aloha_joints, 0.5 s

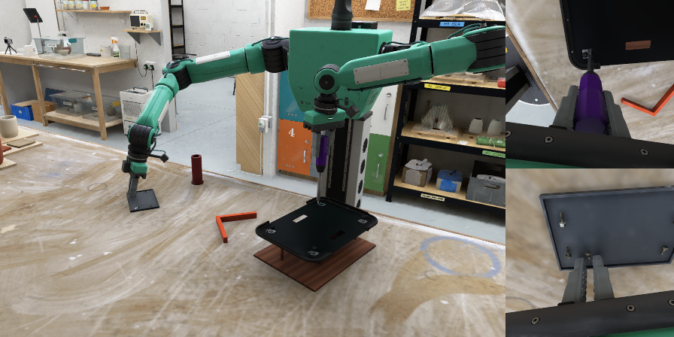R joints 67 61 -91 81 -112 59 -121, 637 -513 22, 22 -13 -97, 52 86 0, 9. L joints 107 37 -110 118 -80 74 137, 485 119 250, -2 -4 -100, 87 -50 0, 29. Torso joints 656. Base. Camera 1539 510 650, -80 -47 -38, -51 86 1
[1.870, 0.643, -1.912, 2.054, -1.395, 1.291, 2.386, 0.26, 1.166, 1.066, -1.590, 1.411, -1.957, 1.025, -2.110, 0.08, 0.656, 0.000, 0.000, 0.000]

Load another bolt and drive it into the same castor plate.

[1.866, 0.643, -1.914, 2.051, -1.400, 1.289, 2.384, 0.00, 1.157, 1.057, -1.592, 1.397, -1.958, 1.013, -2.114, 0.09, 0.656, 0.000, 0.000, 0.000]
